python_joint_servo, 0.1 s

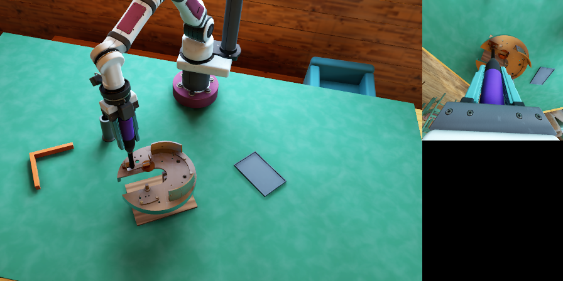R joints 16 30 77 -14 82 -93, 464 -90 240, 11 14 -98, -78 63 0, 35. Camera 1067 175 1042, -63 -6 -77, -18 98 7
arm.servo_j([0.274, 0.530, 1.342, -0.238, 1.427, -1.628])
arm.gripper.move(0.035)

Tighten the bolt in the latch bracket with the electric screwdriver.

arm.servo_j([0.270, 0.541, 1.336, -0.252, 1.432, -1.622])
arm.gripper.move(0.000)
